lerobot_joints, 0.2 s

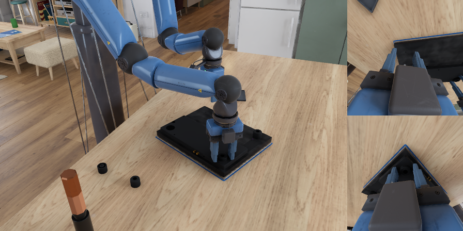R joints -2 31 61 0 -92 46, 617 -198 54, 0 0 -100, -70 -71 0, 43. L joints -24 6 105 0 -110 84, 431 58 90, 0 -2 -100, 86 -50 1, 46. Torso joints 691. Base. Camera 923 -855 638, -51 69 -52, 82 58 -4
{"right_j1.pos": -1.8, "right_j2.pos": 31.2, "right_j3.pos": 60.6, "right_j4.pos": 0.3, "right_j5.pos": -92.1, "right_j6.pos": 46.5, "right_grip.pos": 45, "left_j1.pos": -24.0, "left_j2.pos": 5.5, "left_j3.pos": 104.9, "left_j4.pos": 0.3, "left_j5.pos": -110.2, "left_j6.pos": 84.1, "left_grip.pos": 49, "t1.pos": 691.1, "forward.pos": 0.0, "left.pos": 0.0, "turn_left.pos": 0.0}

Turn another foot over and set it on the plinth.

{"right_j1.pos": -1.7, "right_j2.pos": 31.3, "right_j3.pos": 60.8, "right_j4.pos": 0.3, "right_j5.pos": -92.4, "right_j6.pos": 46.5, "right_grip.pos": 45, "left_j1.pos": -24.0, "left_j2.pos": 5.5, "left_j3.pos": 104.9, "left_j4.pos": 0.3, "left_j5.pos": -110.2, "left_j6.pos": 84.1, "left_grip.pos": 49, "t1.pos": 691.2, "forward.pos": 0.0, "left.pos": 0.0, "turn_left.pos": 0.0}
